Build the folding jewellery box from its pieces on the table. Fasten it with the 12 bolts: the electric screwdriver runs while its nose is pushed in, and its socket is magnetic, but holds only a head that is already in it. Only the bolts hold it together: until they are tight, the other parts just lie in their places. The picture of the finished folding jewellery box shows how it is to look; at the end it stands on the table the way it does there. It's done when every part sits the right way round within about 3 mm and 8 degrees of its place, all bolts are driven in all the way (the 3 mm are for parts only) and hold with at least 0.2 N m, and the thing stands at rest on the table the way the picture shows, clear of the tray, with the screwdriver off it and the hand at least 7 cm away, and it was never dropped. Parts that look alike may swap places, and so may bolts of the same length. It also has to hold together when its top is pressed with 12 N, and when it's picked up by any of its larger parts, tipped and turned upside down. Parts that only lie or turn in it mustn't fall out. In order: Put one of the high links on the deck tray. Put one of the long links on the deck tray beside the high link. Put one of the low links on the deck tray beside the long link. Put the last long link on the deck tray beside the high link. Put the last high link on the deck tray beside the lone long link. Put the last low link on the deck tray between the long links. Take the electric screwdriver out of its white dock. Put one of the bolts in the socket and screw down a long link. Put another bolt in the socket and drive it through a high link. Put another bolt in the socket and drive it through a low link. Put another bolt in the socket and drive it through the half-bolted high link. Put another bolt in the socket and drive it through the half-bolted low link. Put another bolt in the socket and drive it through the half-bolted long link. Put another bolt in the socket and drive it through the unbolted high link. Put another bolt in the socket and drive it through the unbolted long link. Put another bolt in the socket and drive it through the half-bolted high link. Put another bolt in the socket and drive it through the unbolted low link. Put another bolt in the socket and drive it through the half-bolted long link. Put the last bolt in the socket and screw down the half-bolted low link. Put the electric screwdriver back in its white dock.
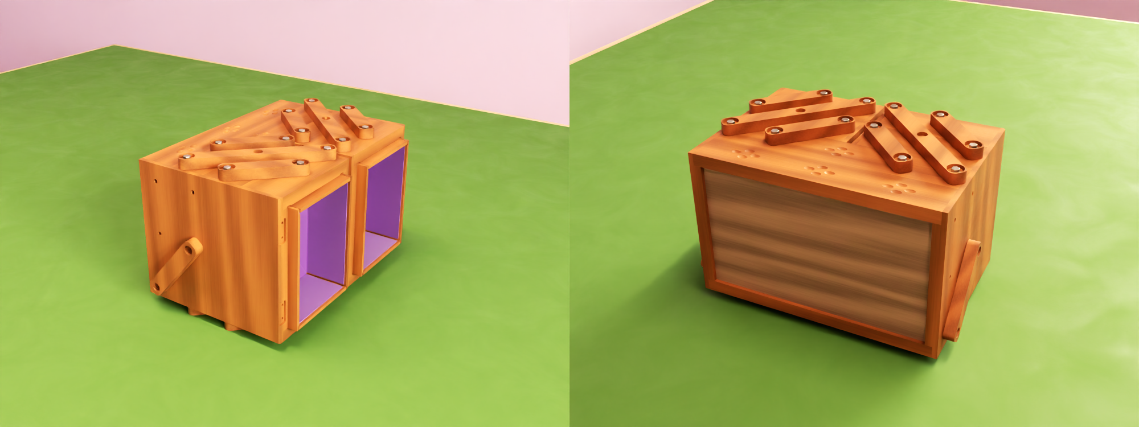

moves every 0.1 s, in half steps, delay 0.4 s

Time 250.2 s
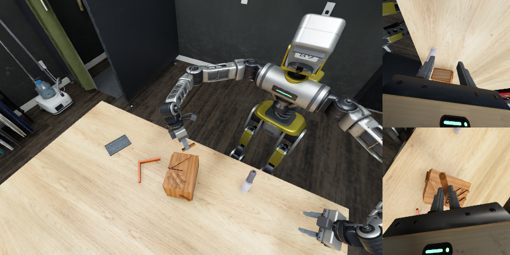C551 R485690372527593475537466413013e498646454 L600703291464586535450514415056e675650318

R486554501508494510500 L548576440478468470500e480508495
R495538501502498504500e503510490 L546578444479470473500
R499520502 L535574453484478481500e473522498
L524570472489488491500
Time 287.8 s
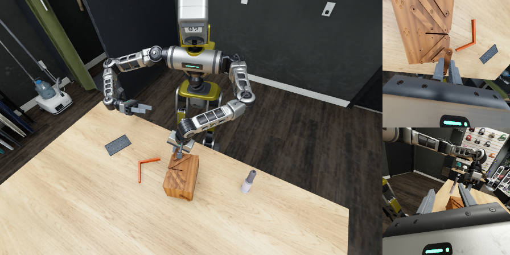C551 R439669419597500474477450416056e373661503 L473696370473596509413472540013e550644401

L502542492494530487500
L499534497
L500522500
L500510500500500500500
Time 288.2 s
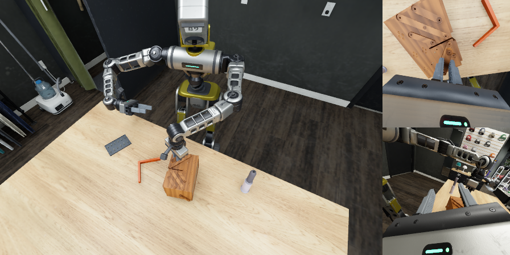C551 R439669419597500474477450416056e373661503 L473704366494600503437494578013e538645403

L500502500
hold
hold
hold
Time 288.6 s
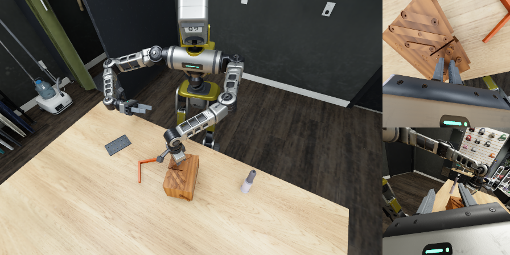C551 R439669419597500474477450416056e373661503 L474712365500600501448499585013e534649404

hold
hold
hold
hold
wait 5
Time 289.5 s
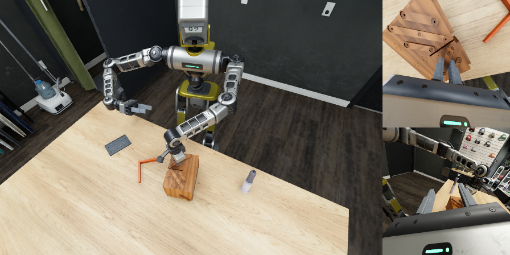C551 R439669419597500474477450416056e373661503 L474712365500600501448499586013e534649404

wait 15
L503500499
L508502498
L516504496
L529506494500498500500
L534506495498496499500
L528506496
L520504498
hold
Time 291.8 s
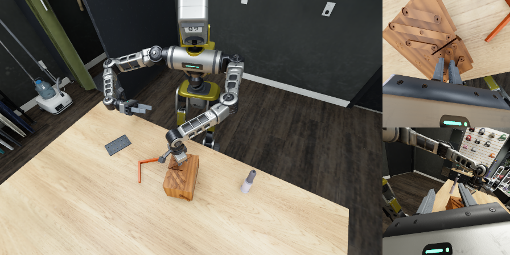C551 R439669419597500474477450416056e373661503 L476712365500600501448499585013e535649403

hold
hold
hold
hold
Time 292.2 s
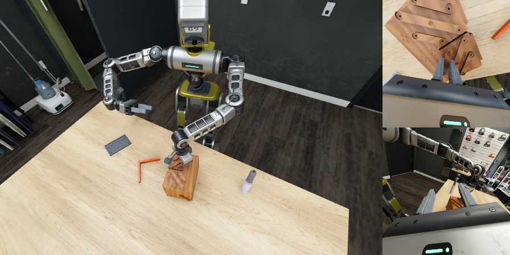C551 R439669419597500474477450416056e373661503 L482713364501600500447500585013e542649402

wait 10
L500502500499498502500
L500510500
L502516501
L500514500
L500510500
L500508500
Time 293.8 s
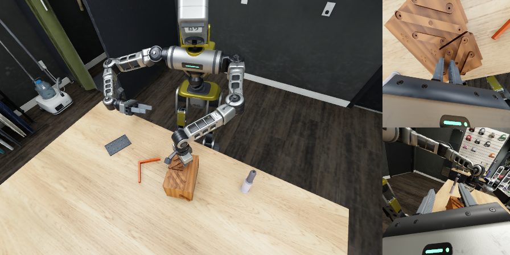C551 R439669419597500474477450416056e373661503 L482714364500600500446500584013e542649402

L500508500
L500506500
L500506500
hold
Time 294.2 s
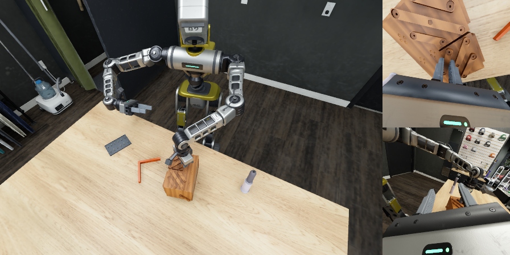C551 R439669419597500474477450416056e373661503 L482716364500600500446500584013e542650402

hold
hold
hold
hold
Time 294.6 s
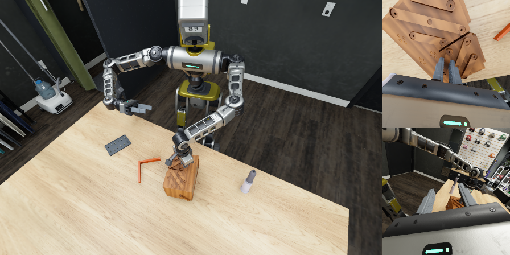C551 R439669419597500474477450417056e373661503 L482717364500600500446500584013e542651402

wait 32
R494504499503500502497 L500506500499500502515
R483512501509500508500 L500504500499500502506
R467526501520502514492 L500502500
R450542502530502523500 L498500503
R434554505540504531493 L499492502
R425558504544508536500 L498478499
R421560504546512537492 L504462500500502500500
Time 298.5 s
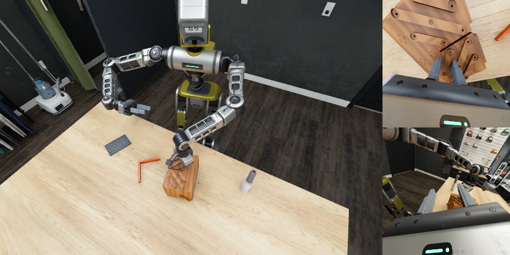C551 R436671419596505474479453414047e373660504 L482717364500600499446500584019e542651402

R419562503544516539500e497482493 L517450503498508499500
R420564505543518540493 L538452507495522497514
R419562510542520539500 L562466509490542494500
R421564511540524538493 L577484512485554493514e586472501
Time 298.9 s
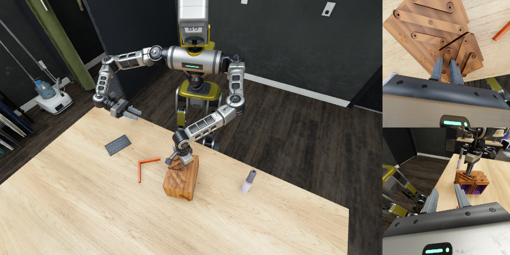C551 R421683419590535476483477404032e372657505 L482714364500600499446501584019e543650402

R420564505536526541500 L584496511485558491500
R420566505535528542500e500496484 L583502510487560487512
R420566508532530543500 L579506508488560486500
R422570509530532544500 L577514507486558485512
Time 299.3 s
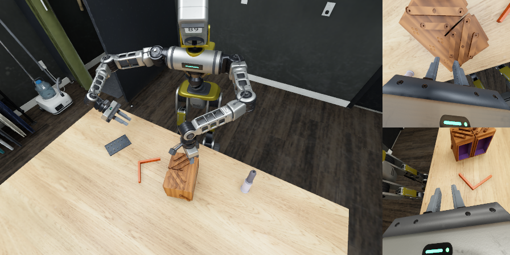C551 R403697421572567480472502404018e372654503 L492705366502600492467508594044e553644401

R426576507527534544500 L579518505487558483500
R431576505523534544503 L577518504489556479512
R435576507520534545500 L578518503487556478500
R449576507515530537496 L577520500488556477500
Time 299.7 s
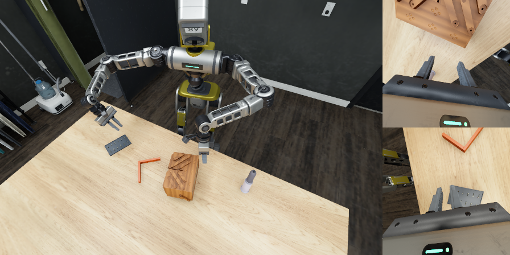C551 R385711422543589488449513415018e372654500 L510706368504598480513519597067e572640404

R466574505508520526500 L575522496489556475500
R480562502504510516500 L574522493490554473500
R493544500 L578522491489554472500
R497524501 L578522484490552470500
